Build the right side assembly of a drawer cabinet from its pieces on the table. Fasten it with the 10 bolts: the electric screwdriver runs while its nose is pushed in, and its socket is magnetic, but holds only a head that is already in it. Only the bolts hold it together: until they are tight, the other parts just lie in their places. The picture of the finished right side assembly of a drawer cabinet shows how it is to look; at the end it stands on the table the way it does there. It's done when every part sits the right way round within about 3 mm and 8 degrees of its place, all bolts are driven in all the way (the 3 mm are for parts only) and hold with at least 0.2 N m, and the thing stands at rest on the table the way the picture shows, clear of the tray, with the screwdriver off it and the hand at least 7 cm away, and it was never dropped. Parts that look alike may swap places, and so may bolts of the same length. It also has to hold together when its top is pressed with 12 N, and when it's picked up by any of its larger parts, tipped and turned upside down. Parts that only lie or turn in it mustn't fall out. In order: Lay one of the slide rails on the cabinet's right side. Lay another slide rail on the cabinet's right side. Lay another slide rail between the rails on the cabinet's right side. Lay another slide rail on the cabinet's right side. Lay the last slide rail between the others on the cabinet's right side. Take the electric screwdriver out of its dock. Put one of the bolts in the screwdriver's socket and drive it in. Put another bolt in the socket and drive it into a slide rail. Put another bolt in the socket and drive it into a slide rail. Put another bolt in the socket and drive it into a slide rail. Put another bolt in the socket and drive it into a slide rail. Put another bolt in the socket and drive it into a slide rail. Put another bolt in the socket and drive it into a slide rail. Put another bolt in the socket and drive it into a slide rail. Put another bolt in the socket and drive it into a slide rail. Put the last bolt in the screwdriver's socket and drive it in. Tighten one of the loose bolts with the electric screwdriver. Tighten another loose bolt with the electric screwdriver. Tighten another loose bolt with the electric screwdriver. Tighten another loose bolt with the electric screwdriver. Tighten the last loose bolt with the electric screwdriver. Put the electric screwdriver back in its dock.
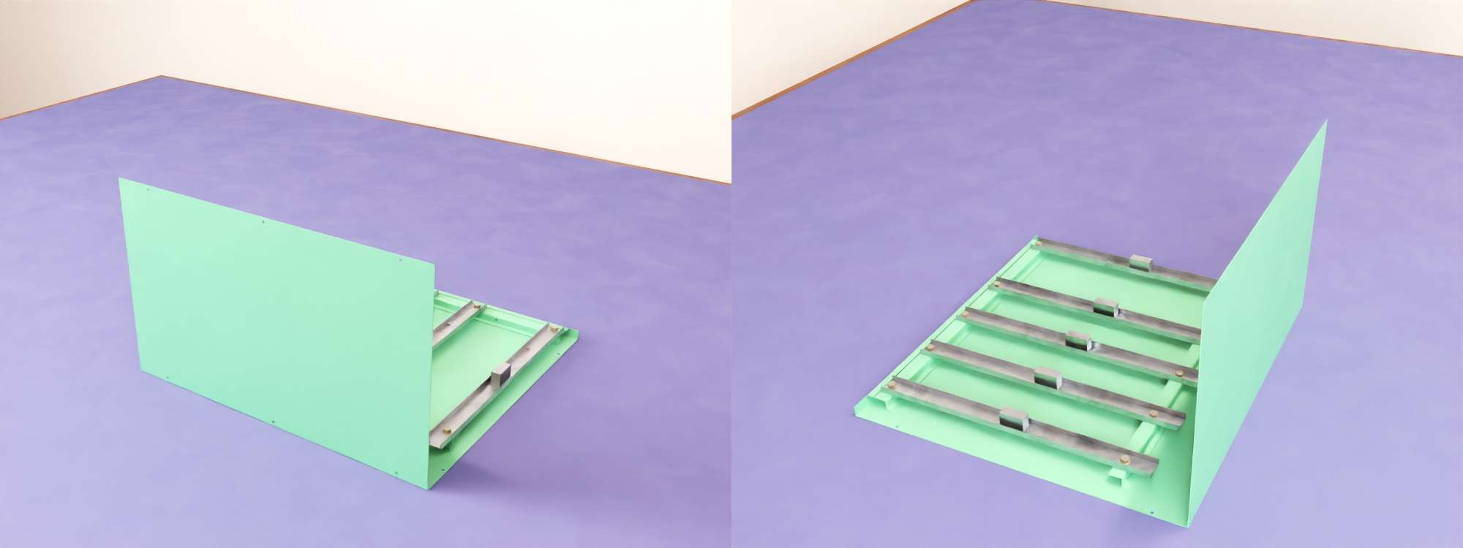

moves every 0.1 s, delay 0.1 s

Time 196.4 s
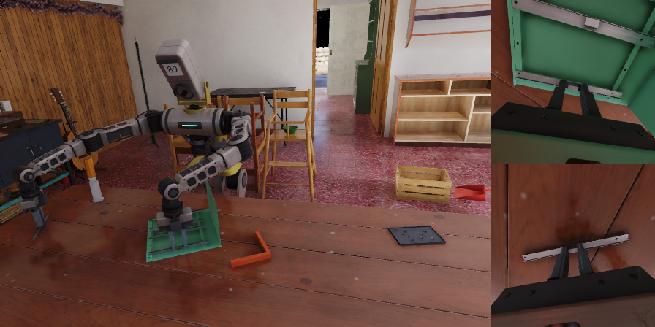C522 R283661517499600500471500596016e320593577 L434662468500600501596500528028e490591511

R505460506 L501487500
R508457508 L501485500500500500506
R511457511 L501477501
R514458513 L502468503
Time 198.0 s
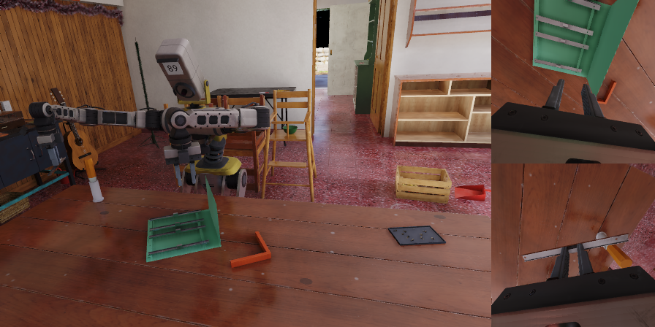C522 R303606537499600500471500596016e310574605 L446608480500600500596500528034e507566516

L502496501
L501498500
L500499500
hold
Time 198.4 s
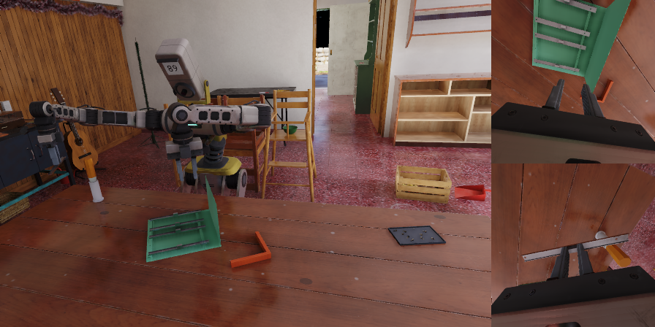C522 R303606537500600500471500596016e310574605 L447605481500600500596500528034e508565517

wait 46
B500500499
R499500502 L498500500 B497500494
R496500506500501500500 L494500500500501500500 B493500486
R493500513500503500500 L488499501499503500500 B489500477
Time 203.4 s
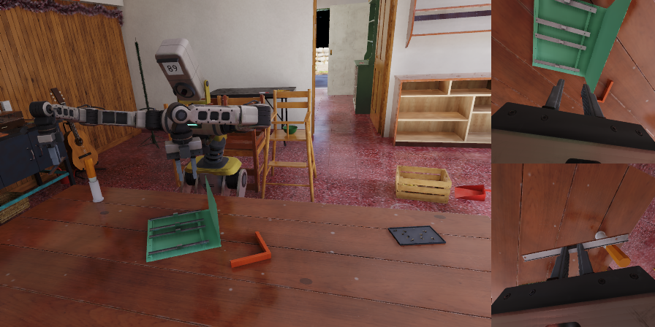C522 R302606540500600500472500596016e310574610 L445606482500600501596500526034e506565517

R492500518500504500500 L484499501499504500500 B485500469
R491500519500504500500 L482500500500504500500 B481501461
R492499519500504500500 L482500501500504500500 B478501453
R493499519500503500500 L483500503500504500500 B474501445
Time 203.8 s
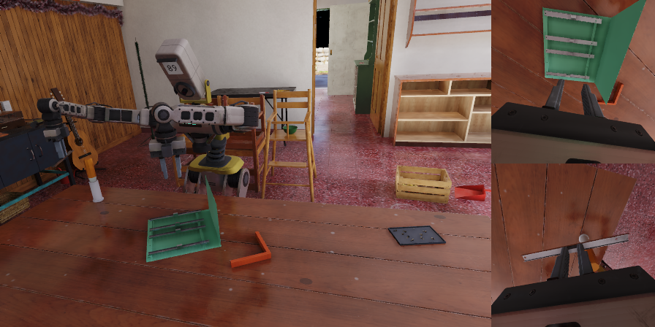C522 R296606564500600500485500599016e311575630 L430605487500600500599500514034e495565516

R493500519500503500500 L483500503500503500500 B471502439
R495500519500503500500 L485500504500503500500 B468502434
R498499516500503500500 L488500504499503500500 B467502429
R498499514500503500500 L489500504499502500500 B465502424
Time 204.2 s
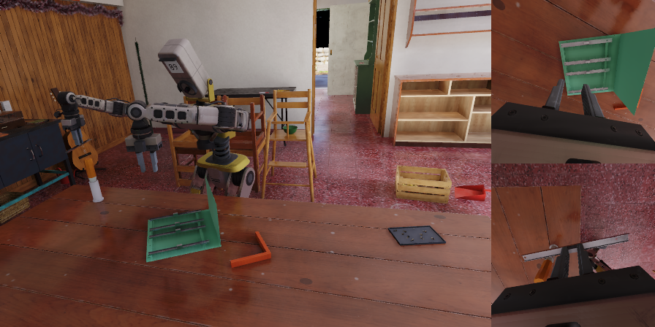C522 R293606616499600500511500599016e327578681 L402605508501600501599499487034e469564522

R499500512 L490499504500502500500 B463503421
R500500510500502500500 L492500504 B461503419
R501499508 L495500504500501501500 B461503418
R501499505 L497500503500501501500 B461503417
